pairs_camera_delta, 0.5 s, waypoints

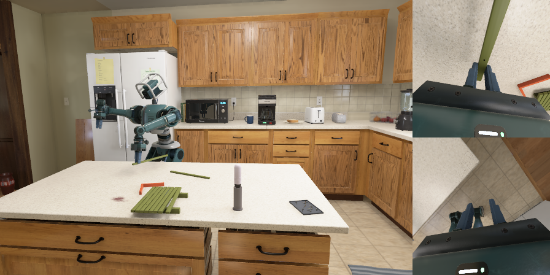R -915 -88 2337, -9 100 3, -79 -9 60, 36. L -459 162 1840, -4 100 -3, 77 1 -63, 17. Base. Camera 542, -2 -99 -16

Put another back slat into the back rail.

R: position x=+0 y=+1 z=+1 | L: position x=-33 y=-45 z=+44 rotation rx=-1.1 ry=+36.8 rz=-0.4 grip=-17 | base forward=+0 left=+0 turn_left=+0.0
